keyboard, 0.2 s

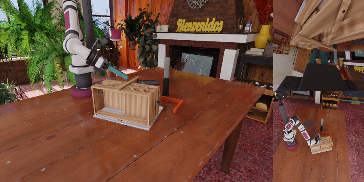R -55 200 705, 80 57 19, -24 1 97, 14. Camera 395, 0 36 93, 100 1 0

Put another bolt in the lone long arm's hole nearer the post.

> d5 r14 w6 k1 q3
